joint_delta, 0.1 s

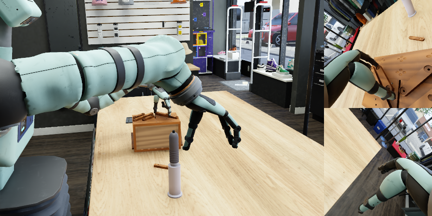R joints 102 93 -80 109 -118 73 -156, 544 -329 296, 0 0 -100, 100 0 0, 81, tips 13 -10 103, 18 89 104, 3 89 105. L joints 45 45 11 78 107 -119 -4, 569 382 158, 0 -1 -100, -65 76 -1, 46, tips 12 3 105, 13 -76 105, 5 -37 58. Torso joints 203. Base. Camera 348 -906 543, 16 95 -27, 98 -18 -3

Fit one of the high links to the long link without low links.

R499501501501501497502500 L497493504495496508490485t500495501i500504500m500500501 B500500500
